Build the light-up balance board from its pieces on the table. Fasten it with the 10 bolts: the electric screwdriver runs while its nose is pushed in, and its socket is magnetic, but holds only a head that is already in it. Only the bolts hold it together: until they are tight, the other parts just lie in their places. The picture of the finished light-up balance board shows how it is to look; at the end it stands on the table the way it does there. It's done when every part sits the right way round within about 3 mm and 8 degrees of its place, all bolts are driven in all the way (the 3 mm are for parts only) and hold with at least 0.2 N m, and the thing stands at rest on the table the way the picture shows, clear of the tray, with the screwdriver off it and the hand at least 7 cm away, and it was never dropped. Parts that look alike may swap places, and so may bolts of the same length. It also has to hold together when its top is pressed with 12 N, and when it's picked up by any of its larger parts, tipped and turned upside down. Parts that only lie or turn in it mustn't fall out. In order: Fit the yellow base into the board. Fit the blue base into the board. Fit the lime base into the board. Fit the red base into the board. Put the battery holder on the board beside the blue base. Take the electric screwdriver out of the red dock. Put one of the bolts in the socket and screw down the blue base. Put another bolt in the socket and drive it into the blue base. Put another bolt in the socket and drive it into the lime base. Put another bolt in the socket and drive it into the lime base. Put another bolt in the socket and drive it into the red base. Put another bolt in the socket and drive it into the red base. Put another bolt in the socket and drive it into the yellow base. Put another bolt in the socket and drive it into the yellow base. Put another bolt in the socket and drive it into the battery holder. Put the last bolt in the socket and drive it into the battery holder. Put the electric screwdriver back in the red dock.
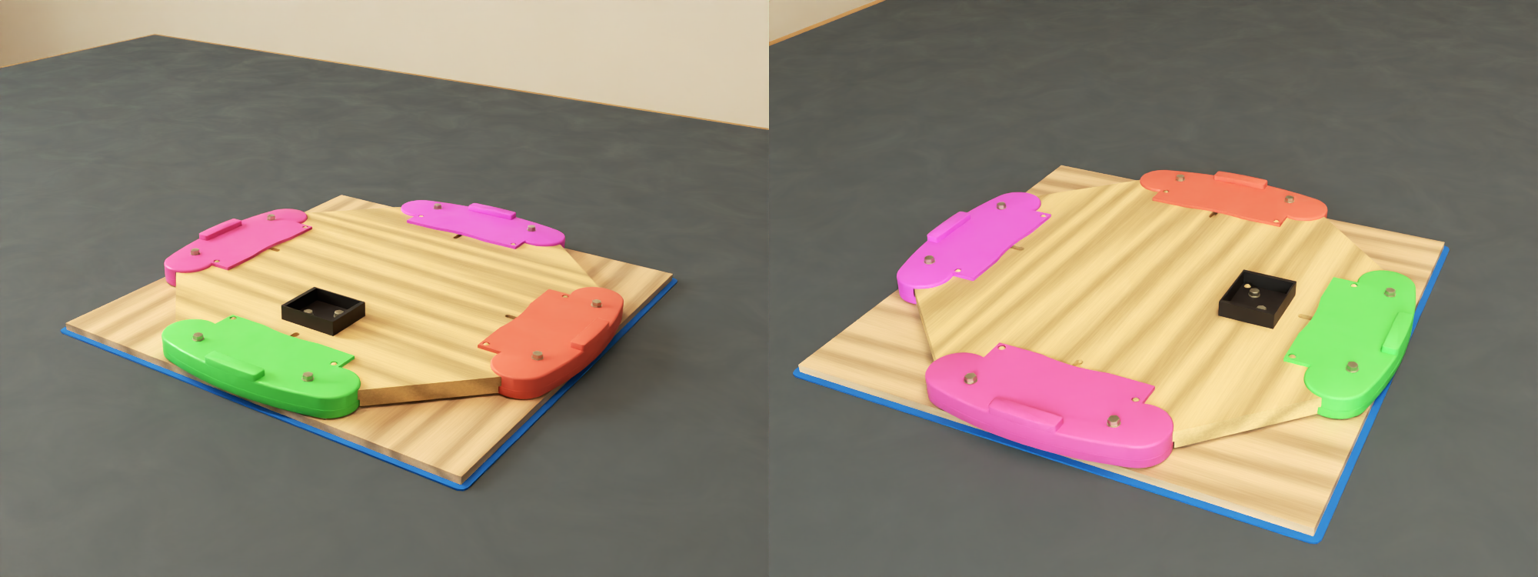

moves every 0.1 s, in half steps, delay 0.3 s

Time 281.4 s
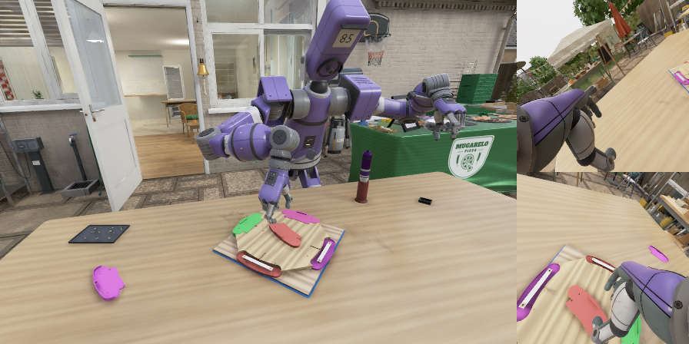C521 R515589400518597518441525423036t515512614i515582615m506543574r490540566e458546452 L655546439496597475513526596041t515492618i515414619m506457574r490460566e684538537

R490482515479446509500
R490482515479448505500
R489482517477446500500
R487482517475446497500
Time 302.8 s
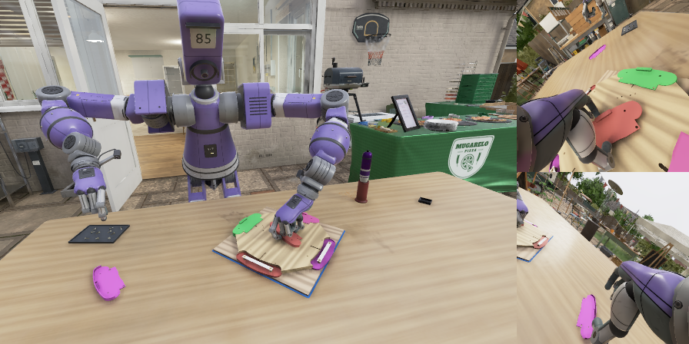C521 R397578384514597478552474419037t515511614i515583614m506543575r490540566e327510461 L520608399502600501586498551029t516484611i516424611m506455563r490457556e569520464

L484494481504484495500
L482496480504482495500
L482498480507482494500
L483498483507482494500
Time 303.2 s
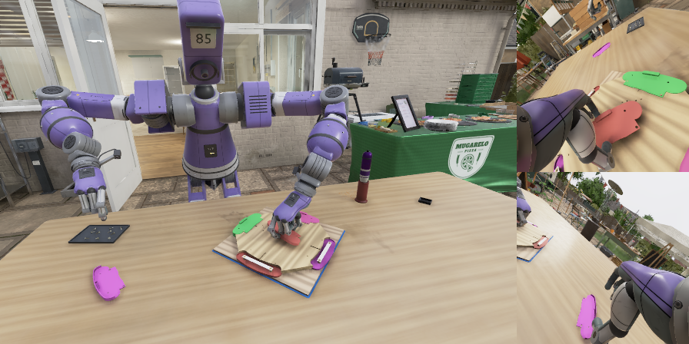C521 R397578384513597478552474419037t515511614i515583614m506543575r490540566e327510461 L518606397503600503583496556029t516484611i516424611m506455563r490457556e568517462

L485500484505482493500
L485500484504484495500e473476469
L487500484504486495500t501487496
L487500484504486495500e478486474
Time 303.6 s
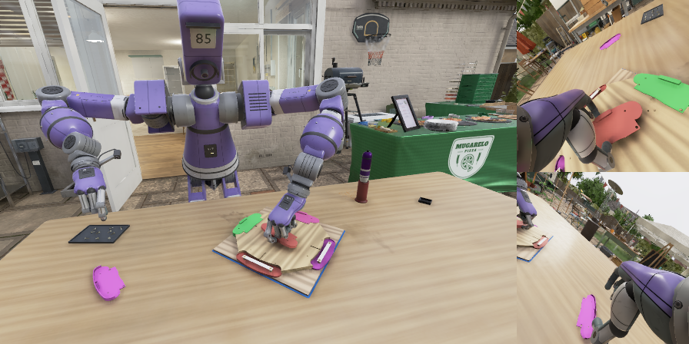C521 R397578384513597478552474419037t515511614i515583614m506543575r490540566e327510461 L515606393507599508573489567029t516484611i516424611m506455563r490457556e561510452

L487498484501486496500
L488500487501488496500e483492483
L491502490503488497500
L491498490503488497500e488498487
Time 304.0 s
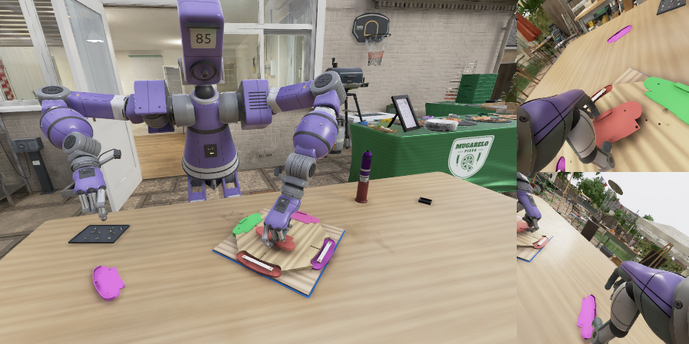C521 R397578384513597478552474419037t515511614i515583614m506543575r490540566e327509461 L512605390509599512566485574029t516484611i516423611m506455563r490457556e556506447

L491496490501490496500
L490500492503492497500e493502491
L492502493503494497500
L494500493501494498500e499508497
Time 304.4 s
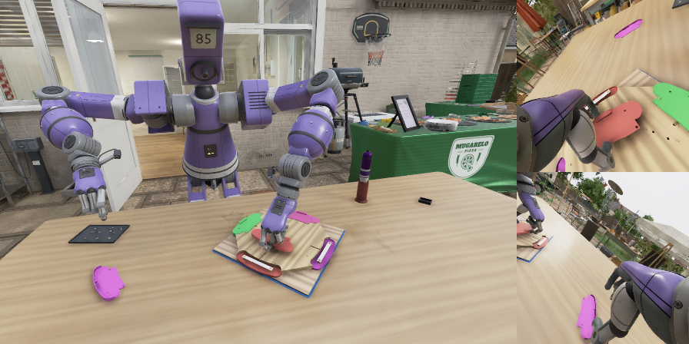C521 R397578384513597478552474419037t515511614i515583614m506543575r490540566e327509461 L510605388510598515559482579029t516484611i516423611m506455563r490457556e553505444

L495500496501494498500
L495500496e504512501
L496496494500498500500
Le509514505
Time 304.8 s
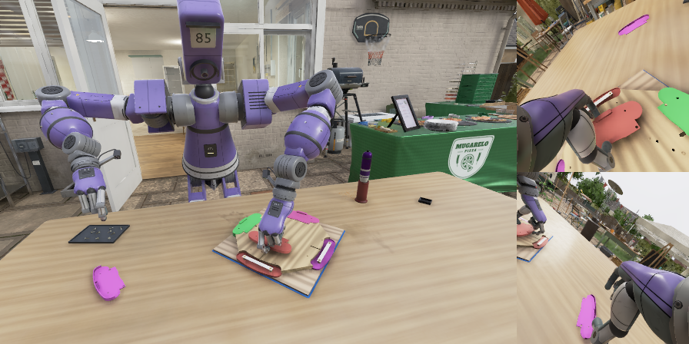C521 R397578384514597478552474419037t515511614i515583614m506543575r490540566e327510461 L509606387511598517555480581029t516484611i516423611m506455563r490457556e553507443

hold
Le509516505
L500500500
Li502511497
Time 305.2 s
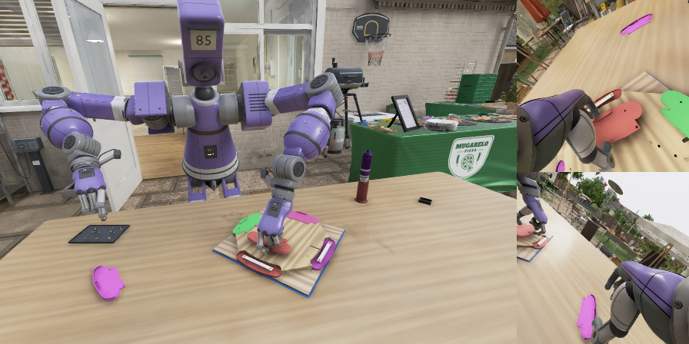C521 R397578384514597478552474419037t515511614i515583614m506543575r490540566e327510462 L508605386511598517554480581029t516484611i516423611m506455563r490457556e553508443

hold
hold
hold
hold
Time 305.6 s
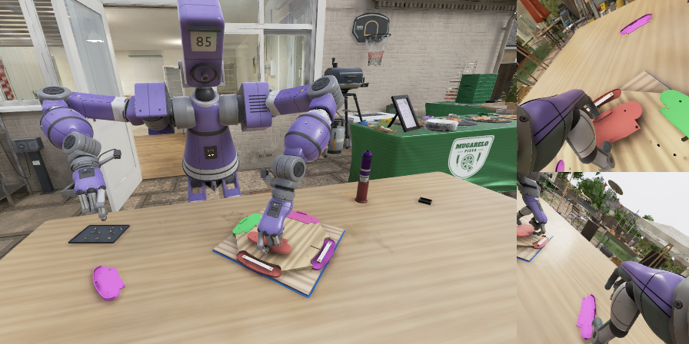C521 R397578384513597478552474419037t515511614i515583614m506543575r490540566e328510462 L508605386511598517555480581029t516484611i516424611m506455563r490457556e555510444

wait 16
Li501510498
hold
hold
hold
hold
hold
hold
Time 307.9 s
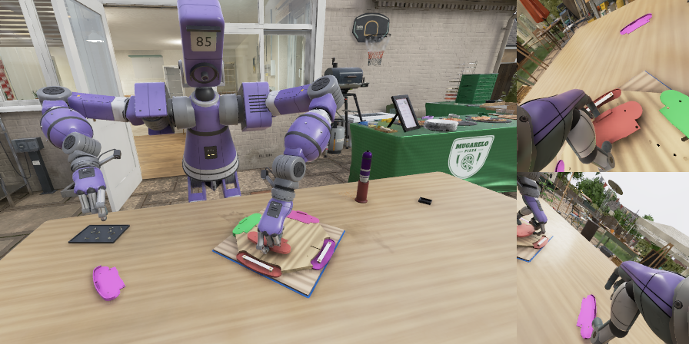C521 R397578384514597478552474419037t515511614i515583614m506543575r490540566e328510462 L508606386511598517555480581029t516484611i516423611m506455563r490457556e555510444

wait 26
L499500497
L496500492501498498500
L491500484e495514492
L486500474e493526489
Re500500500 L482500468502500501500e493534485
L481498465503500499500
L480498463e479520477
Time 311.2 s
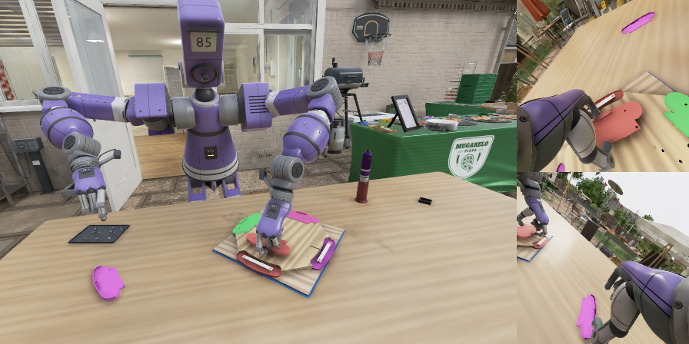C521 R397578384514597478552474418037t515511614i515583614m506543575r490540566e328510462 L507606384511598517554479582029t516484611i516423611m506455563r490457556e554511443

L479508464503500499500e481536478
L481502465e488548487
L483504472e494560493
L489506479500498500500e496558499
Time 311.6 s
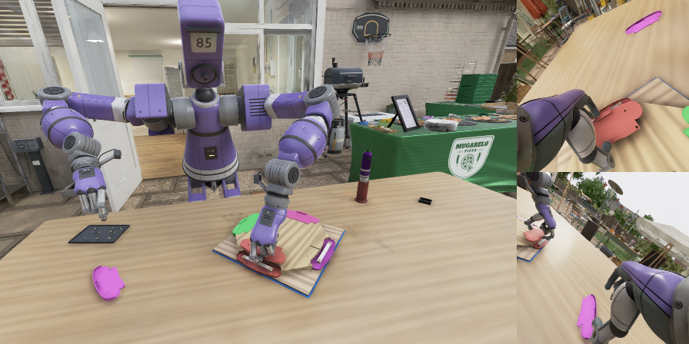C521 R397578384514597478552474419037t515511614i515583614m506543575r490540566e328510462 L502606376512597520553477581029t516484611i516423611m506455563r490457556e550518438

L495514490
L500510496e500522500
L500512500
L500510500
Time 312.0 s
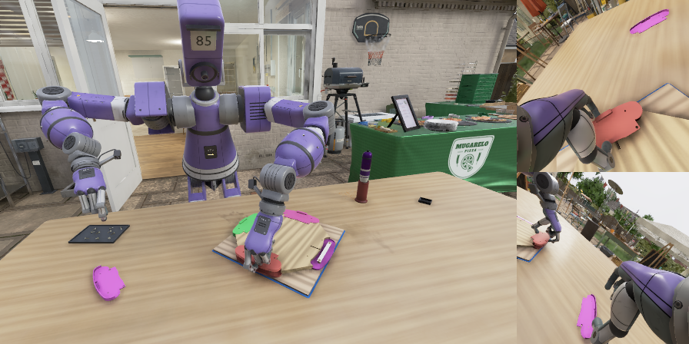C521 R397578384514597478552474419037t515511614i515583614m506543575r490540566e328510462 L500607371512597521553476582029t516484611i516423611m506455563r490457556e549528437

L500506500
hold
hold
hold
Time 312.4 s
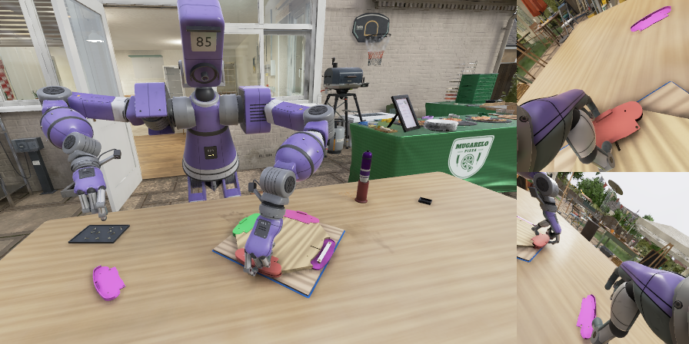C521 R397578384513597478552474419037t515511614i515583614m506543575r490540566e328510462 L500609371512597520553477582029t516484611i516423611m506455563r490457556e549530437

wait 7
L500502500
L502506501
L502508501
L502506501
L501506503
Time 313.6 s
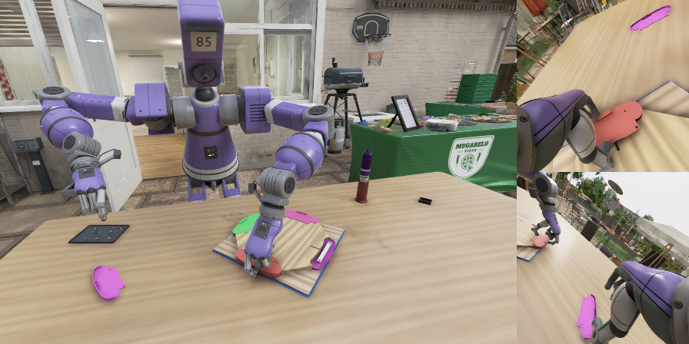C521 R397578384514597478552474419037t515511614i515583614m506543575r490540566e328510462 L500610372512597520553477582029t516484611i516423611m506455563r490457556e549531437

hold
L503504503501500498500
hold
hold
hold
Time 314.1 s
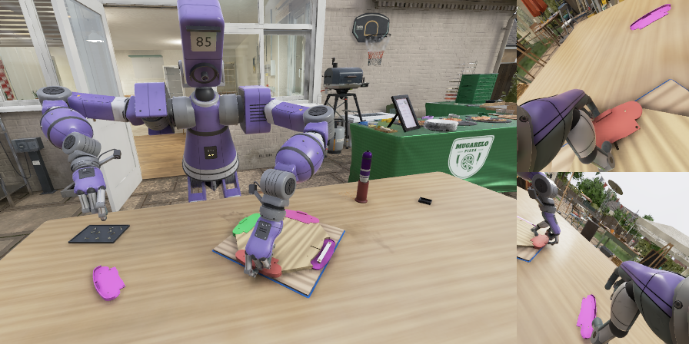C521 R397578384514597478552474419037t515511614i515583614m506543575r490540566e328510462 L500610372512597520553477582029t516484610i516423611m506455563r490457556e549531437

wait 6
Lt500493498i500505499
L500502500t500501500i500501500
L500498500t500501502i500499502
L500496500t500501503i500498504
L498494499t500500501i500500501
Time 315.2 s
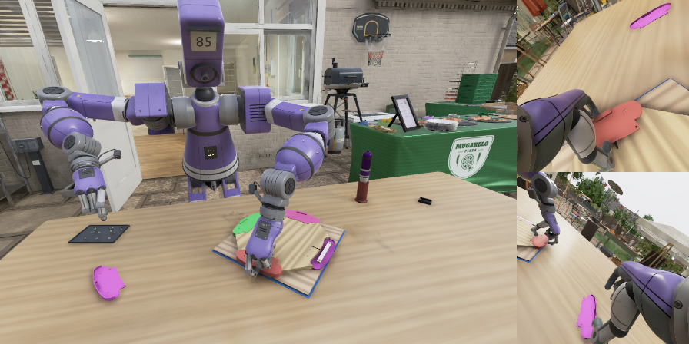C521 R397578384514597478552474419037t515511614i515583614m506543575r490540566e328510462 L501610372512597520553477582030t515484610i516423611m506455563r490457556e549531437

L499492497t500501502i500500502
L499490497t500503505i500497505m500500501
L499486497497502501500t500505505i500494505m500501505r500502505
L493484497492502505500t500505503i500494503m500502507r500503506
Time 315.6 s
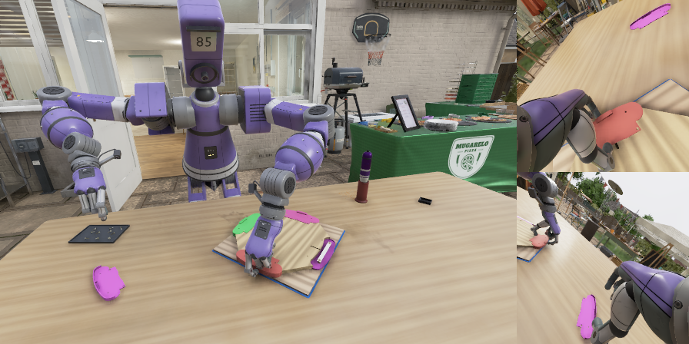C521 R397578384514597478552474419037t515511614i515583614m506543575r490540566e328510462 L500610372512597520553476582031t516485613i516422613m506455563r490457556e549530437

L484484492486504510500m500502508r500502508
L481490489483504511500m500500506e508492507
L481496489483504511500i500499500m500499504r500500504
L486502491486504508500t500501500e503496503
